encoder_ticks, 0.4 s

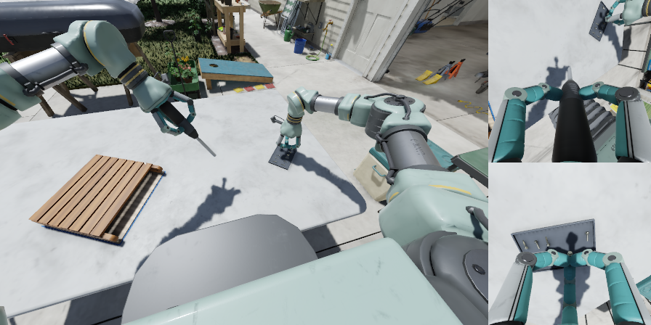R joints 85 44 -102 71 -114 88 -96, 578 -356 800, 0 0 -100, 13 -99 0, 0, tips 0 -7 133, 7 5 133, -7 4 132. L joints 100 28 -88 80 -87 97 -58, 529 48 1040, -18 -48 -86, 22 -87 44, 27, tips 0 23 132, 17 -10 133, -20 -11 132. Torso joints 323. Base. Head -15 50. Camera 102 -21 1352, 61 -16 -77, -26 -97 0
3016,2550,883,2857,753,3045,958,0,0,-7,133,7,5,133,-7,4,132,3181,2367,1047,2955,1062,3155,1393,27,0,23,132,17,-10,133,-20,-11,132,323,0,0,2048,1877,2622

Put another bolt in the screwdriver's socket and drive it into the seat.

2980,2625,981,2993,833,2952,962,0,0,-4,130,4,1,130,-2,2,129,3174,2364,1047,2958,1061,3149,1396,12,0,8,123,-2,1,118,-1,0,117,323,0,0,2048,1879,2622
